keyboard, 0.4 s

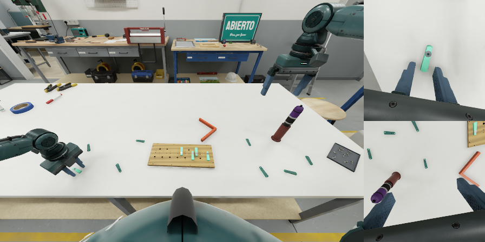R 364 229 416, 0 100 0, -100 0 2, 110. L -461 528 267, -1 100 1, 39 0 92, 32. Base. Head 0 42. Camera 550, 0 67 74, 100 0 0

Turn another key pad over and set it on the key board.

L> a1 f8
